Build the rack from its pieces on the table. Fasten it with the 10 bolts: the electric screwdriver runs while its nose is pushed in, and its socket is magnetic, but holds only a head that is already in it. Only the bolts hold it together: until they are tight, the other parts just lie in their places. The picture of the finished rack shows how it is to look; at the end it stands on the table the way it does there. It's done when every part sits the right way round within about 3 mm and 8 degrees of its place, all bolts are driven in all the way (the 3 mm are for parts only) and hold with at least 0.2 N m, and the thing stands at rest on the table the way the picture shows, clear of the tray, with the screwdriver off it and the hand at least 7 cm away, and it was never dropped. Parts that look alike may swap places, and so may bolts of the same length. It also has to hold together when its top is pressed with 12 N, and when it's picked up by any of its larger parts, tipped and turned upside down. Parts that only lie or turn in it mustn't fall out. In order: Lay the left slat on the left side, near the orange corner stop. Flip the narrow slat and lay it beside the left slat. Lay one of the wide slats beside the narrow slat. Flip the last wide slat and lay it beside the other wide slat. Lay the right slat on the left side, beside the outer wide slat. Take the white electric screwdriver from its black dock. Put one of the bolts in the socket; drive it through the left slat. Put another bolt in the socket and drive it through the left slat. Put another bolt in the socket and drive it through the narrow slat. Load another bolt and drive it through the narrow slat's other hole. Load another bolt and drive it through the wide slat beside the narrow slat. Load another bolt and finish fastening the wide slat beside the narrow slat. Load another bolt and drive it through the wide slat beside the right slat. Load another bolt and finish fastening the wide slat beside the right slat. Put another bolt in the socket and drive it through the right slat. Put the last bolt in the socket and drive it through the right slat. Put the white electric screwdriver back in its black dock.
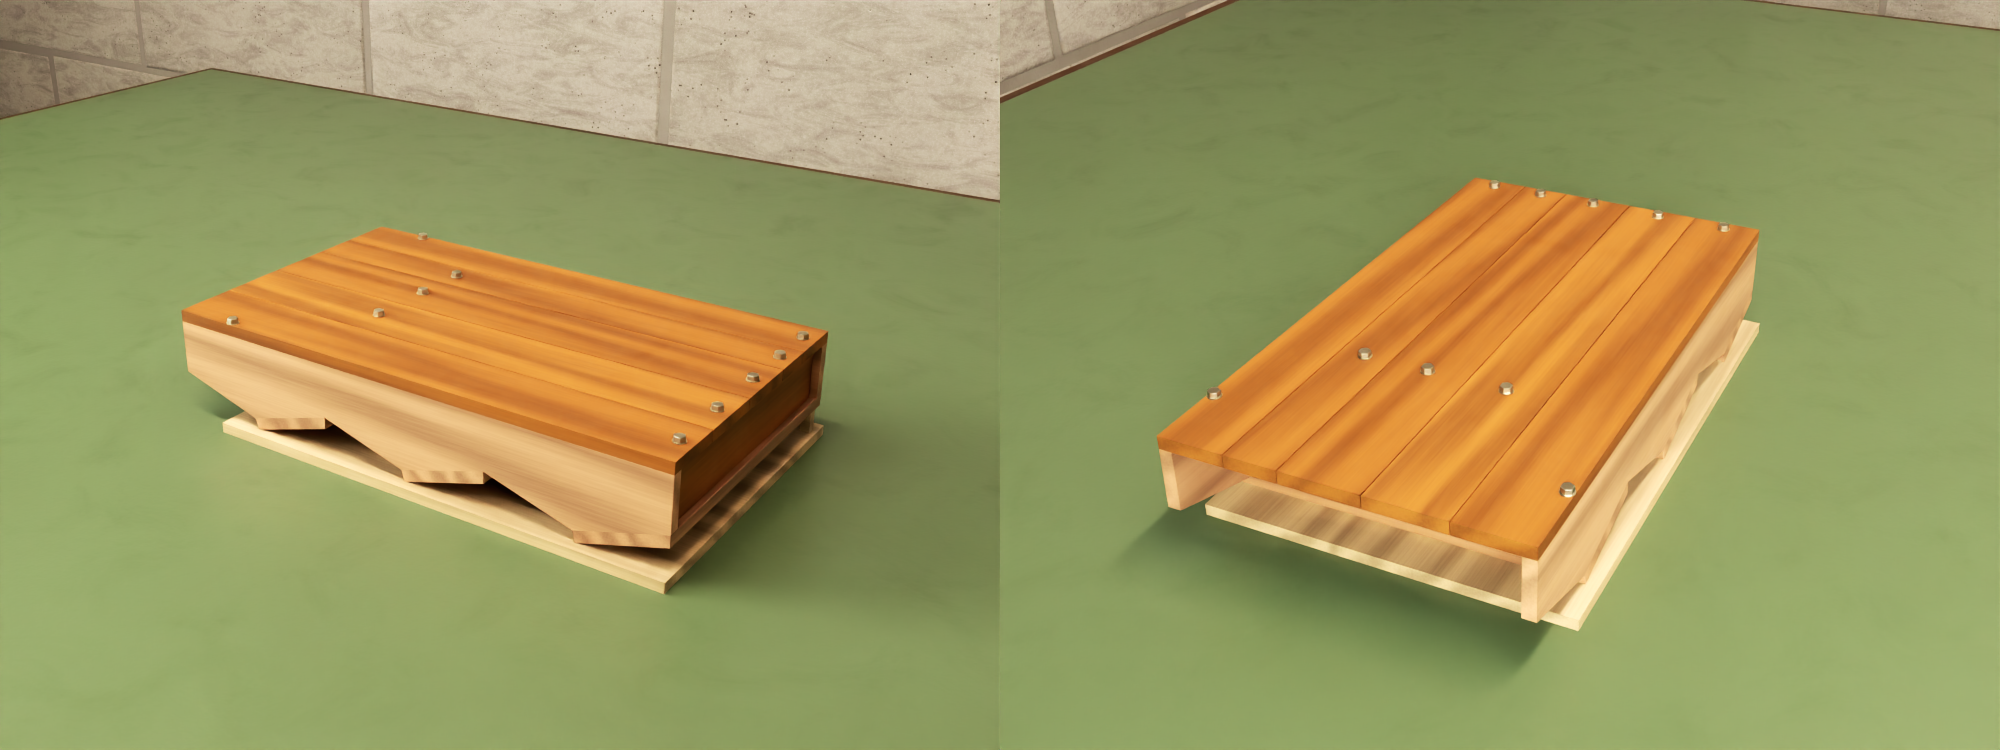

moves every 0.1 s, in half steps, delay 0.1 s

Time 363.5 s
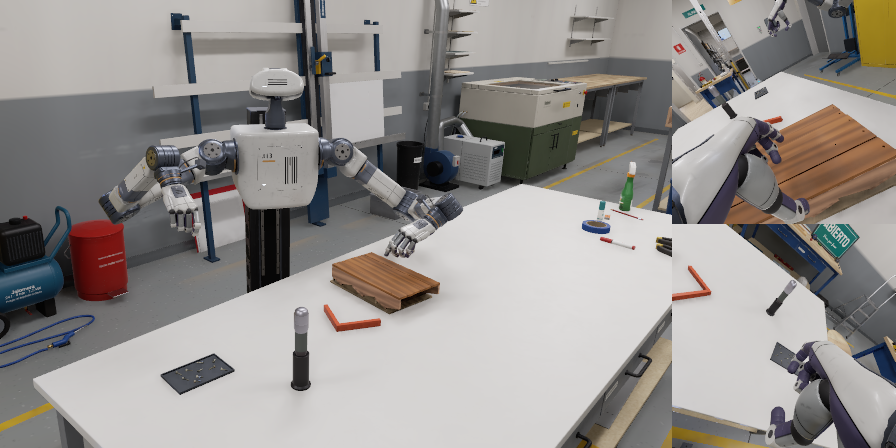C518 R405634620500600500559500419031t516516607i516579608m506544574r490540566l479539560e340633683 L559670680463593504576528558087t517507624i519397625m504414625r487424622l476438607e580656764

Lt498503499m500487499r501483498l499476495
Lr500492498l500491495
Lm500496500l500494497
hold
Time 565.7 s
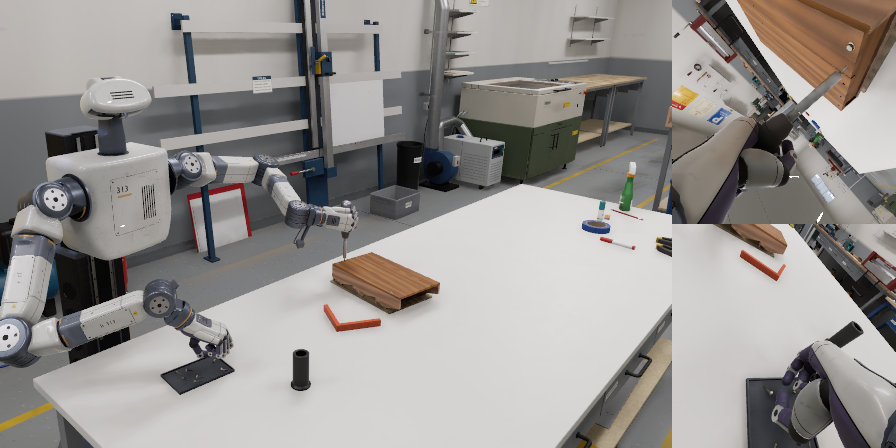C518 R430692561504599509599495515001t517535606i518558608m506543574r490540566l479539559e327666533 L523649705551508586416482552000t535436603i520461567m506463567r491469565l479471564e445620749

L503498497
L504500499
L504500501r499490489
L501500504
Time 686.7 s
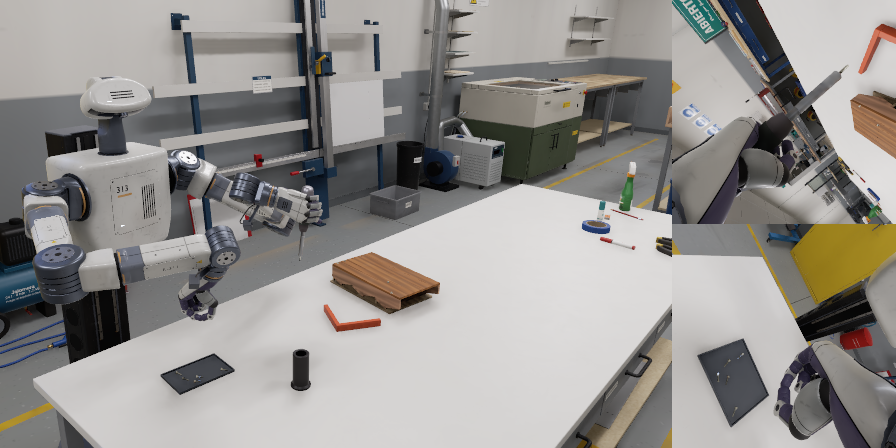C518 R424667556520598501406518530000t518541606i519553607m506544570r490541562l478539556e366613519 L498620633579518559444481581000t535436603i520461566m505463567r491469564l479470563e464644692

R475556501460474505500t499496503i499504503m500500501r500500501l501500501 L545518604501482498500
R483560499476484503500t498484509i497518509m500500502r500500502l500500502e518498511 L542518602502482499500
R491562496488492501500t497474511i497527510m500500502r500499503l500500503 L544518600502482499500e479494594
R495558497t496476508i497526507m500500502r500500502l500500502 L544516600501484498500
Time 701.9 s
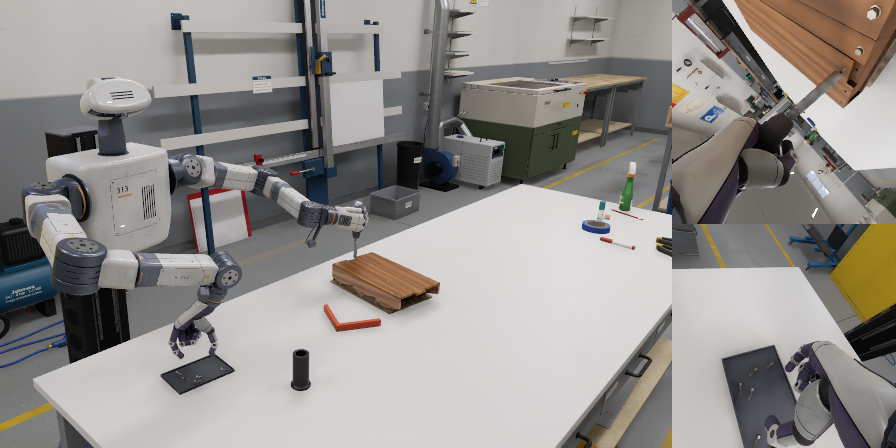C518 R420686555518597483403521513043t515507619i515586619m506544574r490540566l478539560e371615522 L532650709547508588415480548000t535436603i520461566m505463567r491469564l478470563e444629746

Lm500492494
L500502500
hold
hold
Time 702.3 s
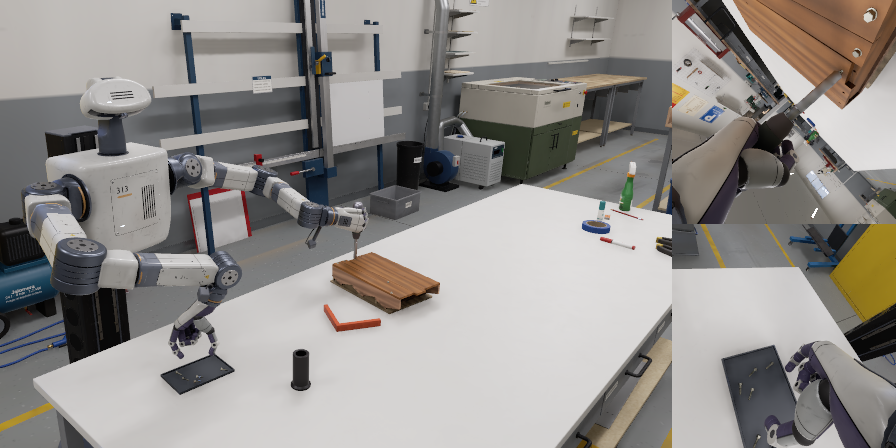C518 R420686555518597483403521513043t515507619i515586619m506544574r490540566l478539560e371615522 L532651709547509588415480548000t535436603i520461566m505463567r491469564l478470563e444629746

hold
hold
hold
Li500494492
hold
hold
hold
hold
hold
Lm500493493
hold
Lr499489491
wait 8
Lm499492494
hold
L500494500
L498490499l500489484
hold
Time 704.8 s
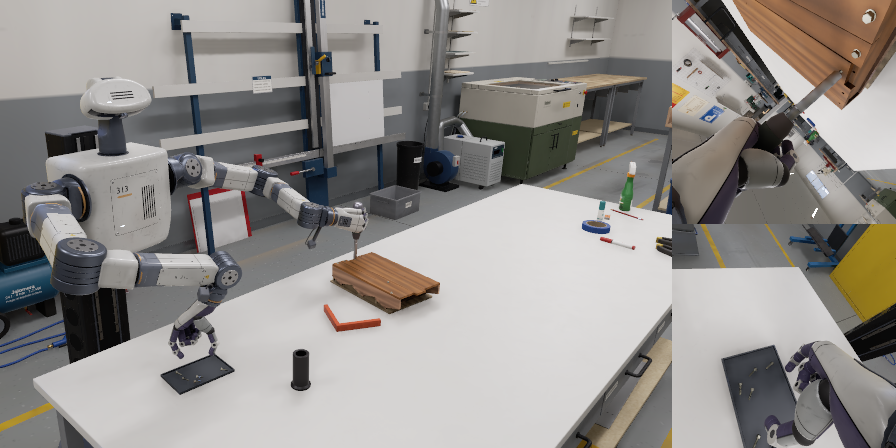C518 R420686555518597483403521513043t515507619i515586619m506544574r490540566l478539560e371615522 L532651709547509588415480548000t535436603i520461566m505463567r491469564l478470563e444629746

hold
L503498497
L505500494
L505500494r498490491
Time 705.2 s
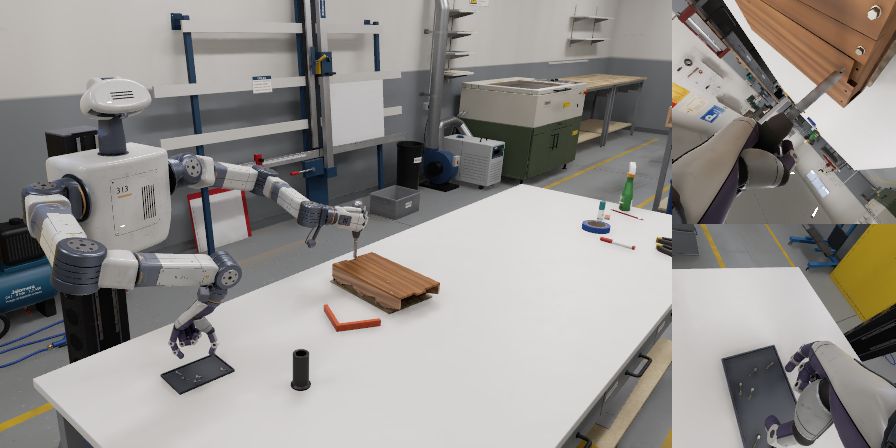C518 R420686555518597483403521513043t515507619i515586619m506544574r490540566l478539560e371615522 L532650709547508588415481548000t535436603i520461566m505463567r491469564l479470563e444629746

hold
L500500500m500492493
L501504502
hold
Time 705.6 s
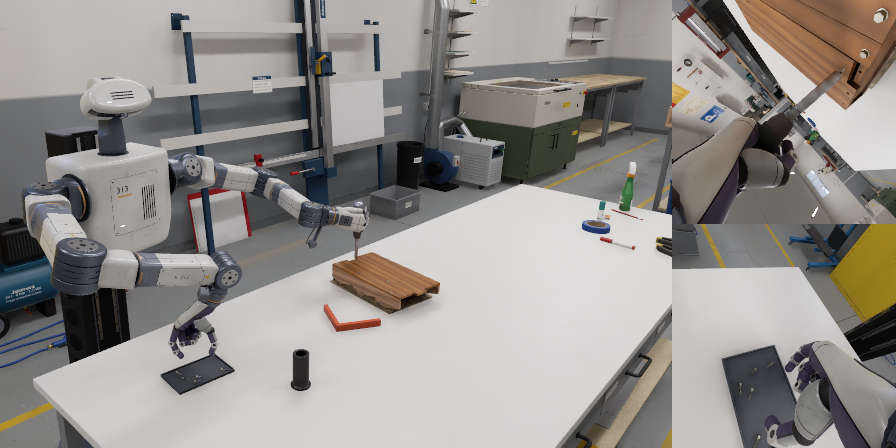C518 R420686555518597483403521513043t515507619i515586619m506544574r490540566l478539560e371615522 L532650708547508588415480548000t535436603i520461566m505463567r491469564l479470563e444630745

Ll499489484
hold
hold
hold
hold
Lr499490490
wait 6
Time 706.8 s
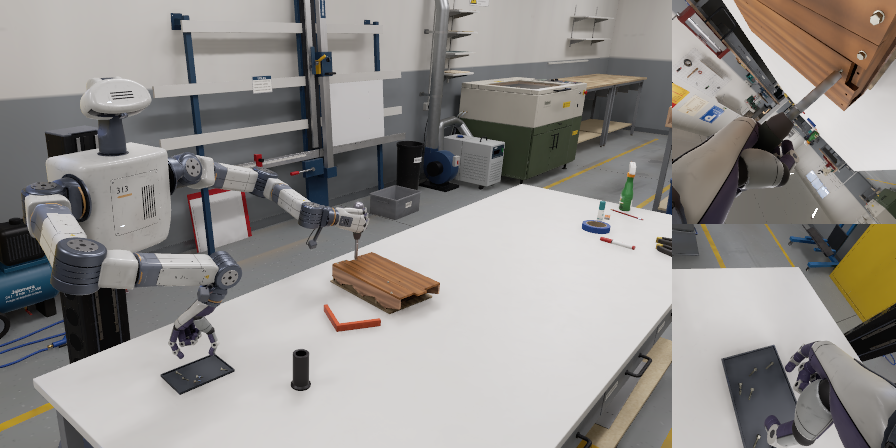C518 R420686555518597483403521513043t515507619i515586619m506544574r490540566l478539560e371615522 L532651709547509588415480548000t535436603i520461566m505463567r491469564l479470563e444630746

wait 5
Lr499490491
Lm500492494
hold
hold
hold
hold
Ll499489485
L499498498
L498496499
L498494499r498490491
L498494501
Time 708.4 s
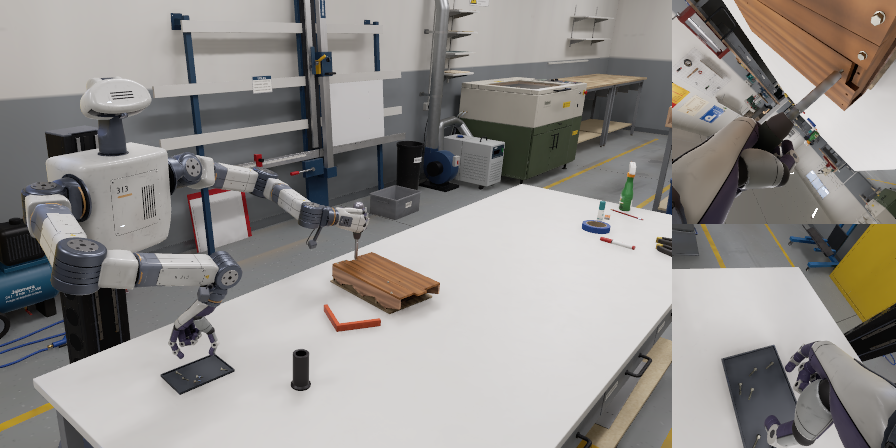C518 R420686555518597483403521513043t515507619i515586619m506544574r490540566l478539560e371615522 L532650708547508588415481548000t535436603i520461566m506463567r491469564l478470563e444630745

hold
L500498500
L502498499
hold
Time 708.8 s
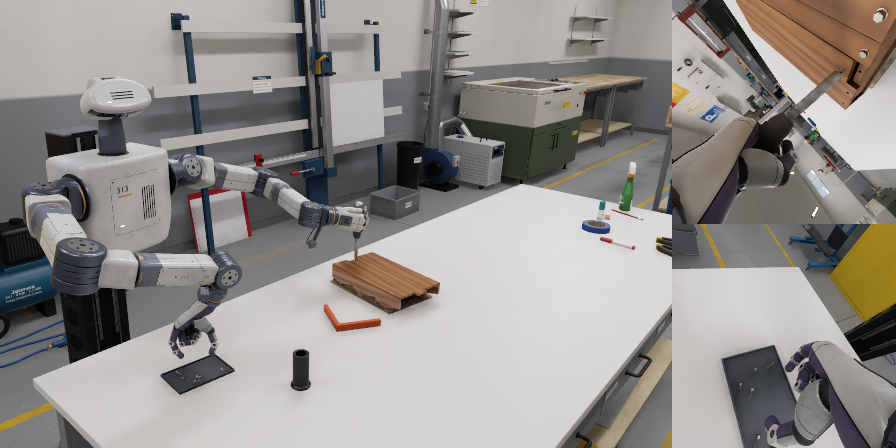C518 R420686555518597483403521513043t515507619i515586619m506544574r490540566l478539560e371615522 L532650709547508588414481548000t535436603i520461566m506463567r491469564l478470563e444630746

hold
L500502500
L500504500m499493493
L500506500
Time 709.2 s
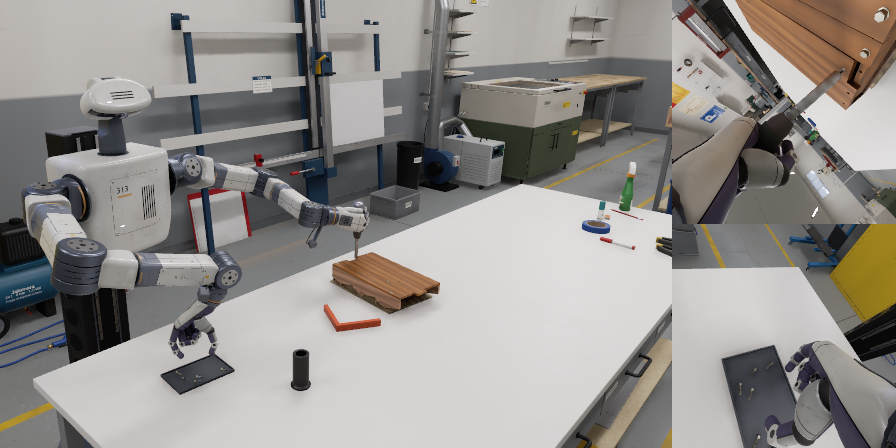C518 R420686555518597483403521513043t515507619i515586619m506544574r490540566l478539560e371615522 L532650708547508588415480548000t535436603i520461566m506463567r491469564l478470563e444630745

hold
hold
hold
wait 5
Ll499489484
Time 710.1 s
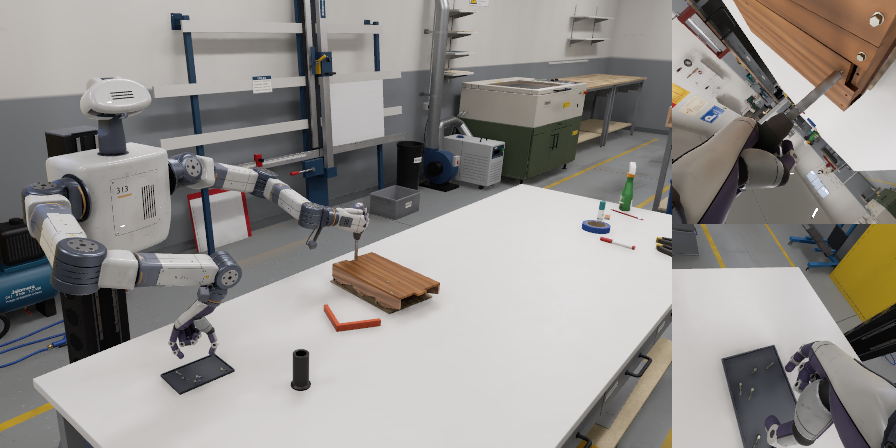C518 R420686555518597483403521513043t515507619i515586619m506544574r490540566l478539560e371615522 L532651708547509588415480548000t535436603i520461566m505463567r491469564l478470563e444630745

Lm500492494r499489491
hold
hold
hold
hold
hold
hold
Lr499490491
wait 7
L499498498
hold
L499494498
L500492500
Lr498490490
hold
hold
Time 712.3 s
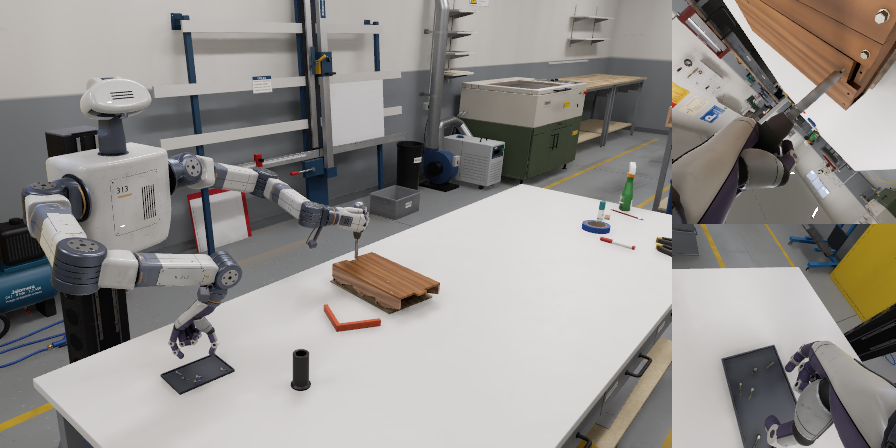C518 R420686555518597483403521513043t515507619i515586619m506544574r490540566l478539560e371615522 L532650708547508588415480548000t535436603i520461566m505463567r491469564l478470563e444630745

L501498502m500493493
hold
Ll500489484
L500502500
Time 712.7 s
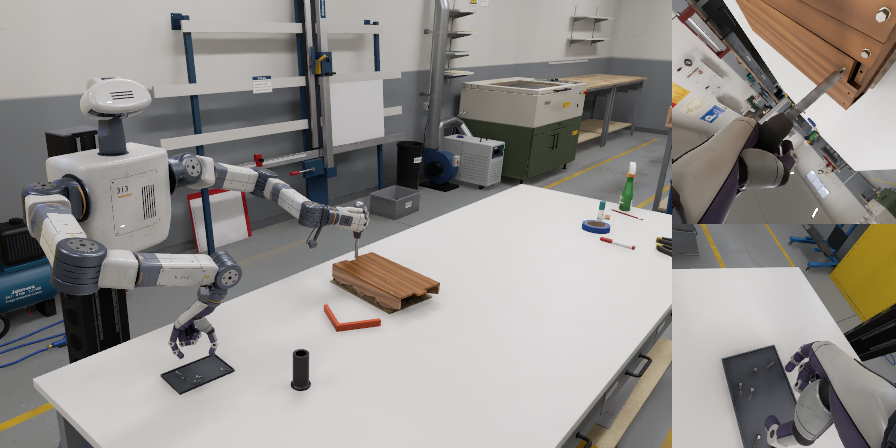C518 R420686555518597483403521513043t515507619i515586619m506544574r490540566l478539560e371615522 L533650708547509588415481548000t535436603i520461566m506463566r491469564l478471563e444630745

L500504500
L500506500
L500502500
hold
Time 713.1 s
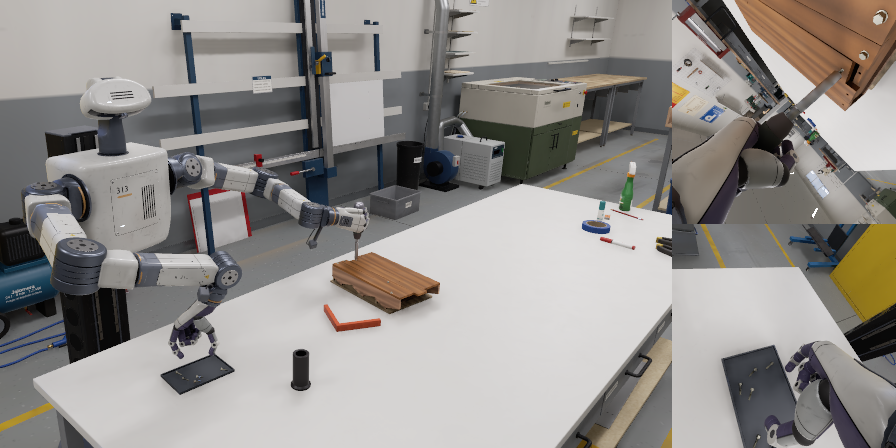C518 R420686555518597483403521513043t515507619i515586619m506544574r490540566l478539560e371615522 L533651708547509588415481548000t535436603i520461566m506463566r491469564l479470563e444630745

Lm499492494r499489491
hold
hold
Li500494492
hold
Ll499489485
hold
hold
Lr498490491
hold
hold
hold
Lm500492493
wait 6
Lr499490491
hold
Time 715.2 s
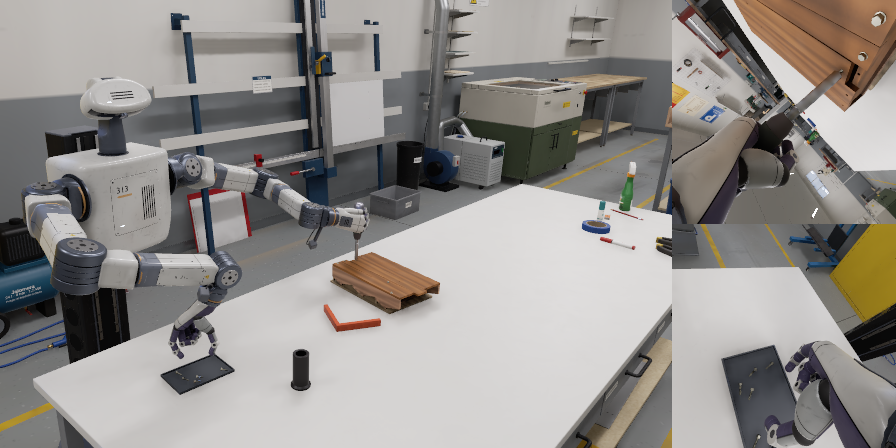C518 R420686555518597483403521513043t515507619i515586619m506544574r490540566l478539560e371615522 L533651708547509588415480548000t535436603i520461566m505463567r491469564l479470563e444631745

hold
L499498498
L499494498
L500492500
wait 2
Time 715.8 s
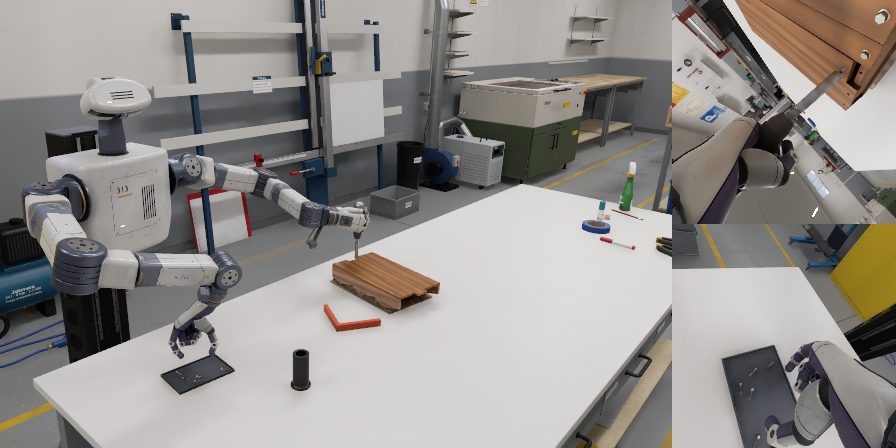C518 R420686555518597483403521513043t515507619i515586619m506544574r490540566l478539560e371615522 L533650708547508588415480548000t535436603i520461566m505463567r491469564l479470563e444631745

hold
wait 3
L500502500
L500506500
Li501494492l499489484
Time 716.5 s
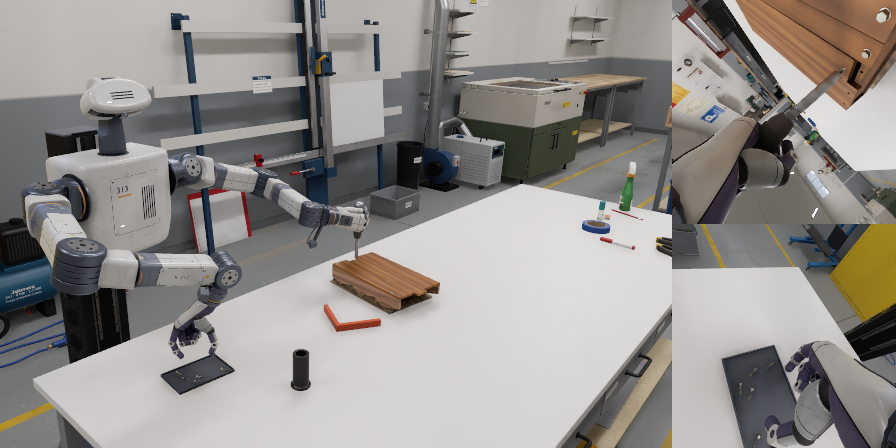C518 R420686555518597483403521513043t515507619i515586619m506544574r490540566l478539560e371615522 L533650708547509588415481548000t535436603i520461566m505463567r491469564l479470563e444630745

Lm500492494
hold
hold
Lr499490490
Li500494492
hold
hold
hold
hold
hold
Lr498490491
hold
hold
hold
Lm499493493
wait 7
Lm500492494
hold
L498498501
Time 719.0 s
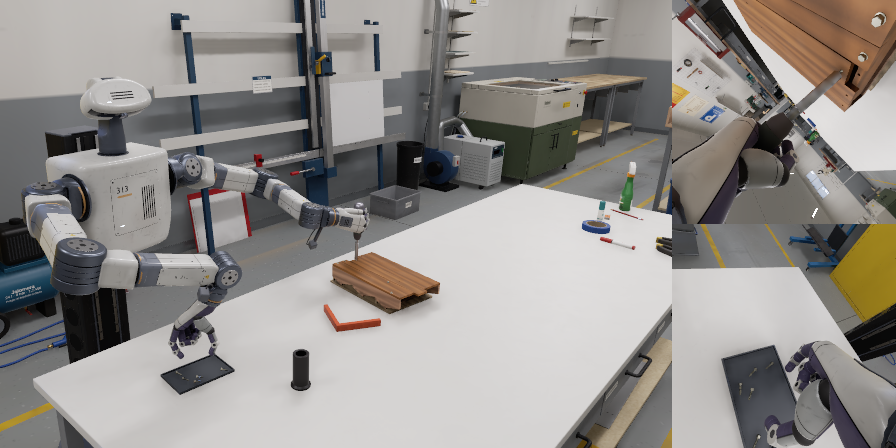C518 R420686555518597483403521513043t515507619i515586619m506544574r490540566l478539560e371615522 L533651708547509588415480548000t535436603i520461566m505463567r491469564l478470563e444631745

L498496501
L500492500
hold
hold
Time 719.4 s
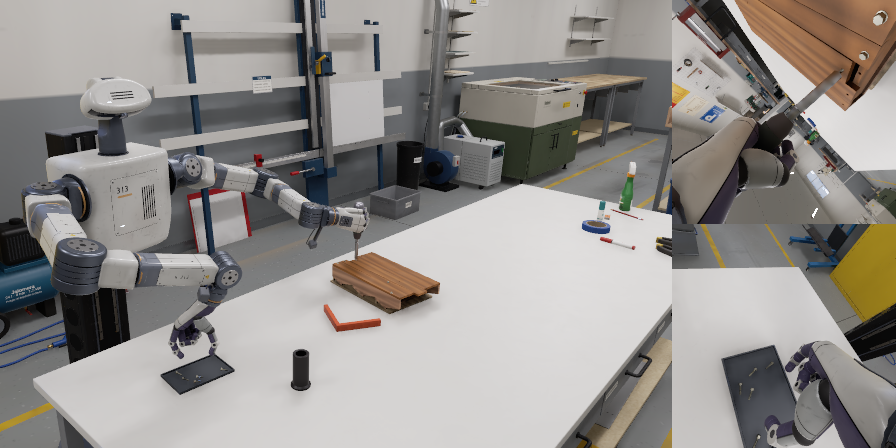C518 R420686555518597483403521513043t515507619i515586619m506544574r490540566l478539560e371615522 L533650708547509588415481548000t535436603i520461566m505463567r491469564l478470563e444631745

Lr499489491
hold
L500498500
hold
L500502500
L500504500
hold
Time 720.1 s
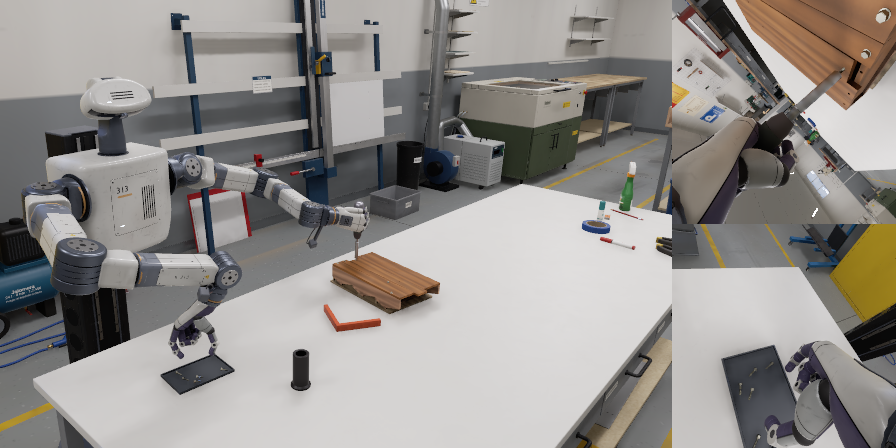C518 R420686555518597483403521513043t515507619i515586619m506544574r490540566l478539560e371615522 L533650708547508588415481548000t535436603i520461566m505463567r491469564l478470563e444630745

L500502500
Lr499490491
hold
hold
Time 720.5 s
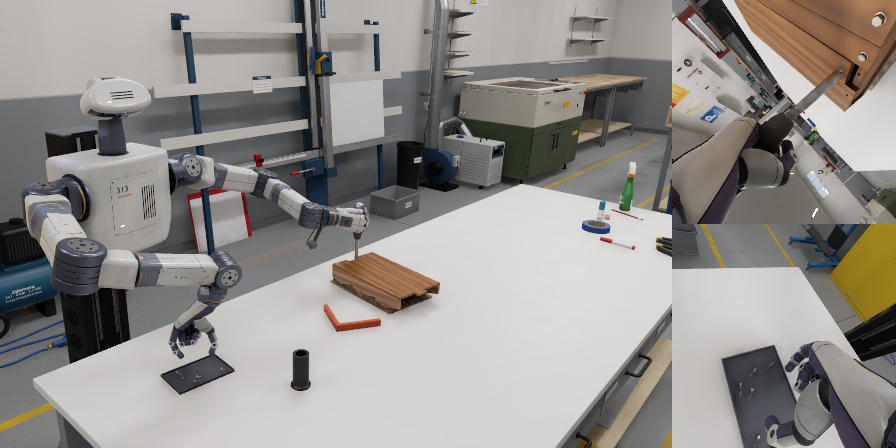C518 R420686555518597483403521513043t515507619i515586619m506544574r490540566l478539560e371615522 L533651708547509588415480548000t535436603i520461566m505463567r491469564l478470563e444631745

hold
hold
hold
hold
hold
Lr498490491
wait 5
Lm500493493
Li500494492
hold
hold
hold
Lr499490490
hold
hold
hold
L499498498m499492494
L499496498
L498492499
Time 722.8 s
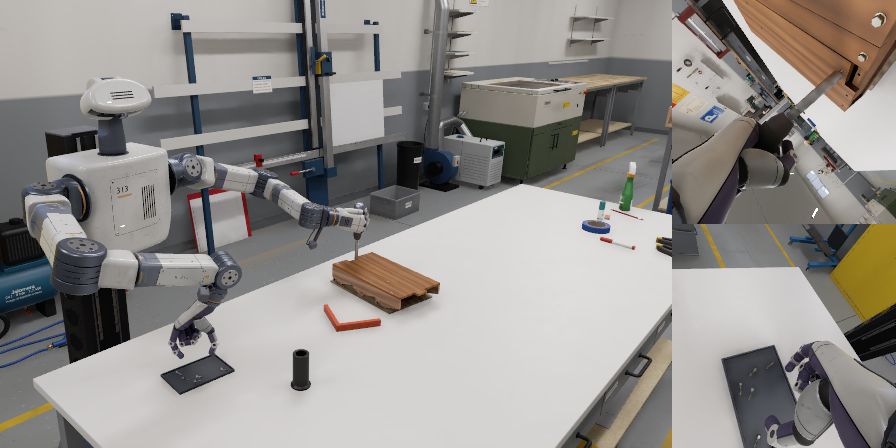C518 R420686555518597483403521513043t515507619i515586619m506544574r490540566l478539560e371615522 L533651708547508588415480548000t535436603i520461566m505463567r491469564l478470563e444631745

hold
hold
L500498500
L502498499r498490491
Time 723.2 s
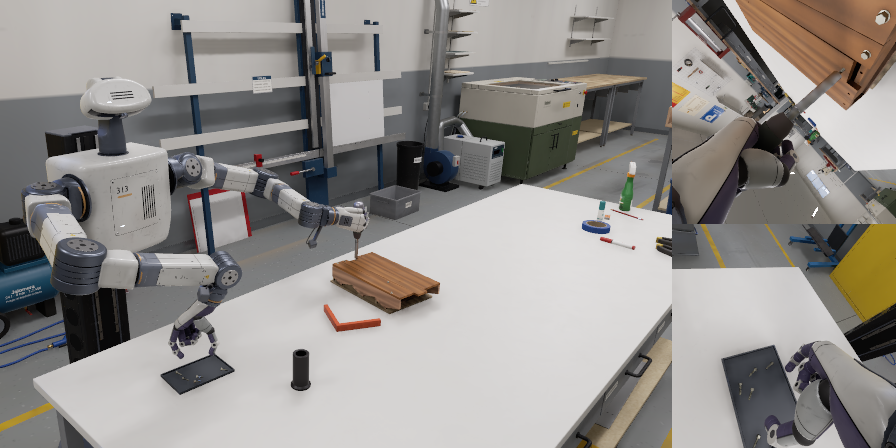C518 R420686555518597483403521513043t515507619i515586619m506544574r490540566l478539560e371615522 L532650708547508588415481548000t535436603i520461566m505463567r491469564l478470563e444631745

hold
Ll500488485
L500502500
L500504500
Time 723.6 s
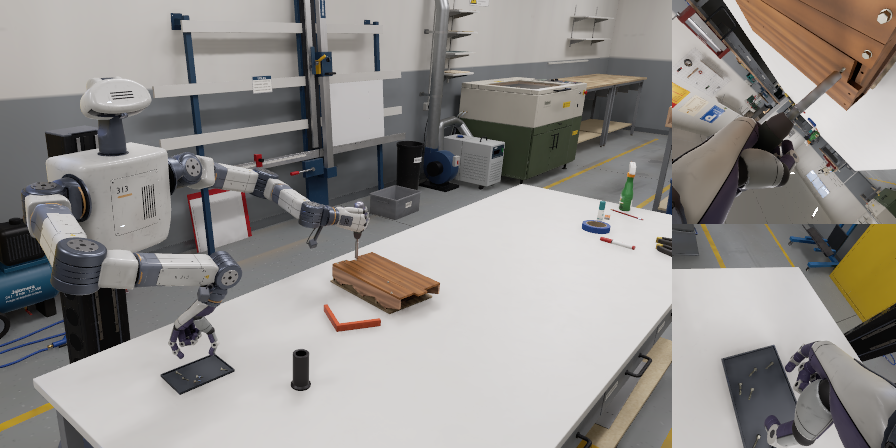C518 R420686555518597483403521513043t515507619i515586619m506544574r490540566l478539560e371615522 L533650708547508588415480548000t535436603i520461566m505463567r491469564l479470563e445631745

hold
L499502498m500492493
hold
Lr499490491
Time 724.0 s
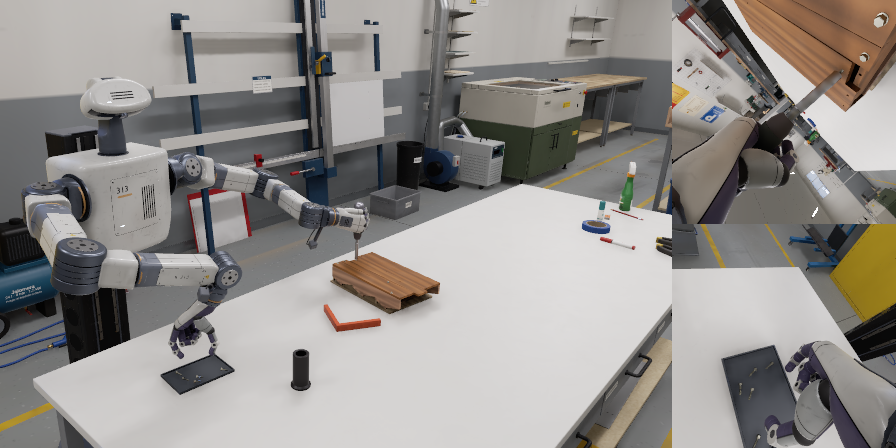C518 R420686555518597483403521513043t515507619i515586619m506544574r490540566l478539560e371615522 L533651708547508588415480548000t535436603i520461566m505463567r491469564l479470563e445631745

Ll499489484
hold
hold
hold
hold
hold
Ll499489485
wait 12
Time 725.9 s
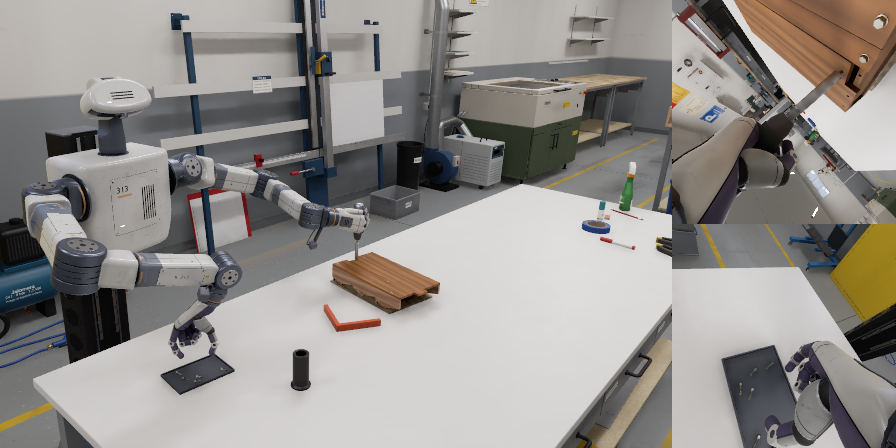C518 R420686555518597483403521513043t515507619i515586619m506544574r490540566l478539560e371615522 L533651708547508588415481548000t535436603i520461566m505463567r491469564l479470563e445631745

hold
L498500499
L496502495
L496502493
L498500494
L502498501i501494492
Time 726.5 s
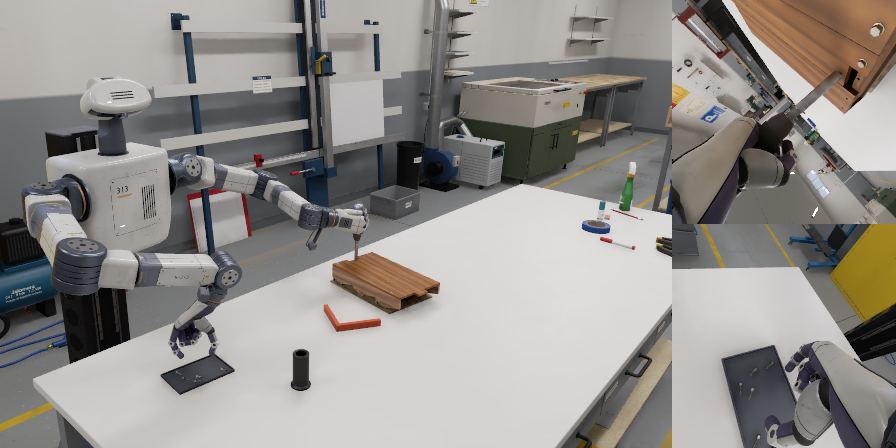C518 R420686555518597483403521513043t515507619i515586619m506544574r490540566l478539560e371615522 L532651707547508588414481548000t535436603i520461566m505463567r491469564l479470563e445632744

L508498506
L510496507l498489484
L508496506
L501496502498500501500m500492494
